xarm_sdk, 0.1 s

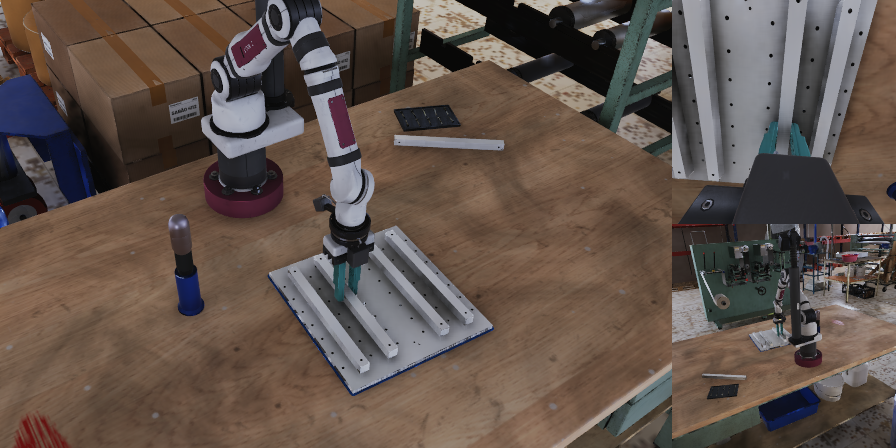R 387 -3 32, 0 0 -100, -7 -100 0, 17. Camera 1101 -553 968, -61 45 -65, 57 82 3
arm.set_servo_cartesian([386.6, -3.0, 32.0, 180.0, 0.1, -4.3])
arm.set_gripper_position(181)

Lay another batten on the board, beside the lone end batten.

arm.set_servo_cartesian([386.2, -4.4, 30.0, 180.0, 0.0, -4.3])
arm.set_gripper_position(0)
